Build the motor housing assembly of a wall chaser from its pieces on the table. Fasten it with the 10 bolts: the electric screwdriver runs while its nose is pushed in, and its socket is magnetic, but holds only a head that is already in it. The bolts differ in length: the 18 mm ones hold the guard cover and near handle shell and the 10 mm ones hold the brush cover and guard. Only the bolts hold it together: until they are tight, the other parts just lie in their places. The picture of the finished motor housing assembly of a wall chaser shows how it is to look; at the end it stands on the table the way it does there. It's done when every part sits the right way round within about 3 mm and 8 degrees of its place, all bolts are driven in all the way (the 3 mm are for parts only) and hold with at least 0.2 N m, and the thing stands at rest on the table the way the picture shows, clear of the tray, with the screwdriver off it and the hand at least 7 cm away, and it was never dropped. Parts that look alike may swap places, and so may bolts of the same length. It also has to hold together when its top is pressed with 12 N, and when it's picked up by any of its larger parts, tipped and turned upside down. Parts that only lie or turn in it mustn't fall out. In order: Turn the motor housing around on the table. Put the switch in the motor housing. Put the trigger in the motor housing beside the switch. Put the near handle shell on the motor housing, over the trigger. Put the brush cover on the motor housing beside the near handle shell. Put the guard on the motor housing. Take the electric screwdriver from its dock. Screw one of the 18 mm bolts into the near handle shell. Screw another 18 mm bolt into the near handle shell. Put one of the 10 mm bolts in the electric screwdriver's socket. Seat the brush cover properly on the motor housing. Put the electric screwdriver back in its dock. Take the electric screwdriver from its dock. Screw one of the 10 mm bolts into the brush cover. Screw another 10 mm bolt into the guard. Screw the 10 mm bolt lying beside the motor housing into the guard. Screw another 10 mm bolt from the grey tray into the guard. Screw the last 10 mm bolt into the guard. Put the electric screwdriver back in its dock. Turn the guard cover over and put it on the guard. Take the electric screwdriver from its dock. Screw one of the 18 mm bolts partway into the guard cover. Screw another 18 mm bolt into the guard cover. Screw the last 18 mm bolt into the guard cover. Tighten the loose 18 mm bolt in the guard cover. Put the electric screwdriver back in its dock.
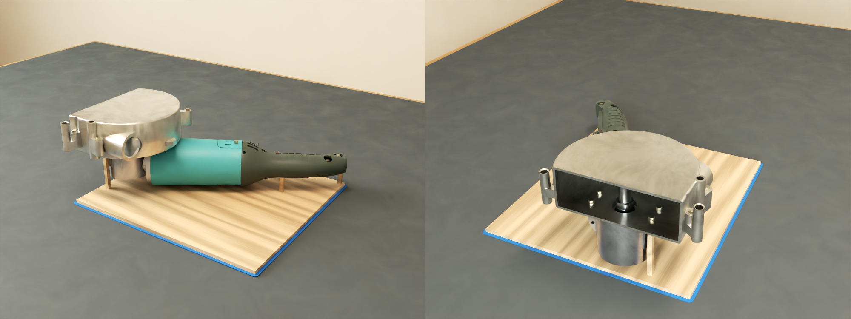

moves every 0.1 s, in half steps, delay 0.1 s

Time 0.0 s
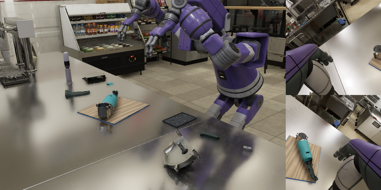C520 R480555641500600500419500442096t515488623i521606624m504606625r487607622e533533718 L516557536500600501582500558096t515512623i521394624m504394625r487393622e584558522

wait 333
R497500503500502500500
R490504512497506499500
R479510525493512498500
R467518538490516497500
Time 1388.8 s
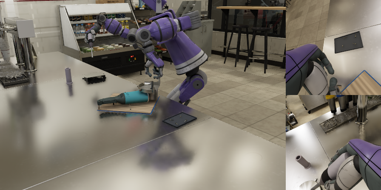C520 R394579781513570430403525507029t515523624i524567625m505568625r490543555e478574814 L515600580480598507408479534003t517466606i518440608m507456574r490459566e567530619

L588508442470466488500
L581514443470468488500e509500507
L576524440472470487500
L567546445474472488500
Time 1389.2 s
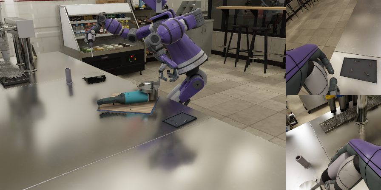C520 R394579781513570430403525507029t515523624i524567625m505568625r490543555e478574814 L532602568489598484402491516003t517466606i518440608m507456574r490459566e569529621

L546574462482480492500e487542481
L526598478490488495500
L510604492495496498500e478554480
L502596499
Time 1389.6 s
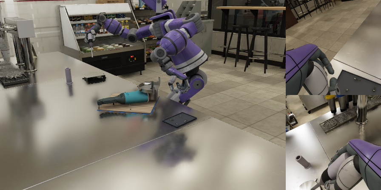C520 R394579781513570430403525507029t515523624i524567625m505568625r490543555e478574814 L544617559499595470400499501003t517466606i518440608m507456574r490459566e567537618

L501580502
L501554502
L501528502
hold
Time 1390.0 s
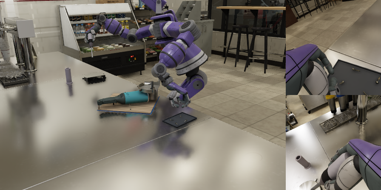C520 R394579781513570430403525507029t515523624i524567625m505568625r490543555e477574814 L544635559499595469400500500003t517466606i518440608m507456574r490459566e562546615

hold
hold
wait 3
Le492490496
Le480476492
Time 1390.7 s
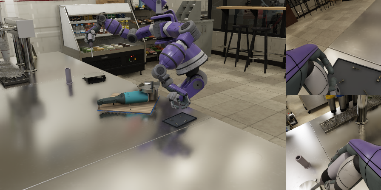C520 R394579781513570430403525507029t515523624i524567625m505568625r490543555e477574814 L544635559499595469400499500003t517466606i518440608m507456574r490459566e562546615

Le471468489
Le466466489
Le469470490
hold
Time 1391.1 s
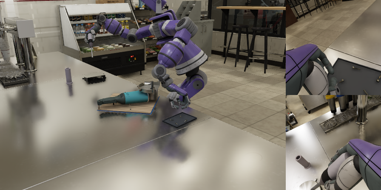C520 R393579781513570430403525507029t515523624i524567625m505568625r490543555e478574814 L544635559499595469400499500003t517466606i518440608m507456574r490459566e555538612

hold
hold
hold
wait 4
Le493494498
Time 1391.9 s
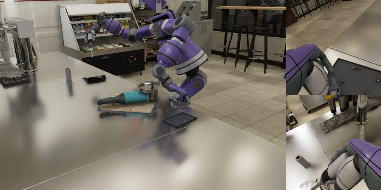C520 R394579781513570430403525507029t515523624i524567625m505568625r490543555e478574814 L544635559499595469400499500003t517466606i518440608m507456574r490459566e555538612

Le484488497
hold
hold
hold
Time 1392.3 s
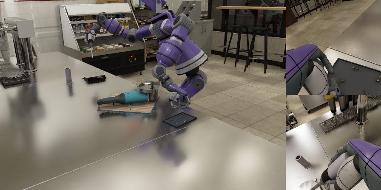C520 R393579781513570430403525507029t515523624i524567625m505568625r490543555e477574814 L544635559499595469400499500003t517466606i518440608m507456574r490459566e552536612

hold
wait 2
Rt505530490i498484495
hold
hold
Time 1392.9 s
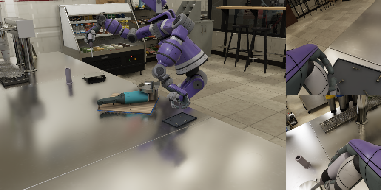C520 R394579781513570430403525507029t515523624i524567625m505568625r490543555e477574814 L544635559499595469400499500003t517466606i518440608m507456574r490459566e553536612

Rm500486494
Rt503530490
hold
hold
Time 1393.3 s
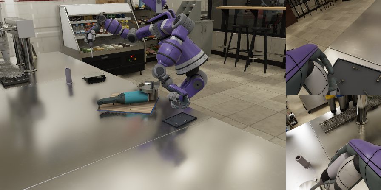C520 R394579781513570430403525507029t516523624i524567625m506567625r490543555e477574814 L544635559499595469400499500003t517466606i518440608m507456574r490459566e553536612

hold
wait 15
Ri497484495
hold
hold
